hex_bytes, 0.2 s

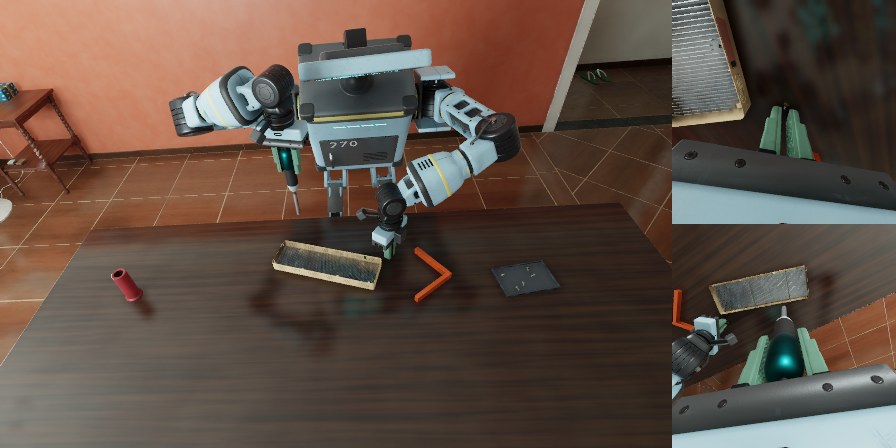R -160 551 782, 0 100 -1, -96 0 27, 34. L 90 868 762, 0 100 0, 62 0 79, 8. Base. Camera 887, -6 69 72, 100 8 0

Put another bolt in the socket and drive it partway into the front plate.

800800800800800800D227FD7FF81F800800800EAB800800800
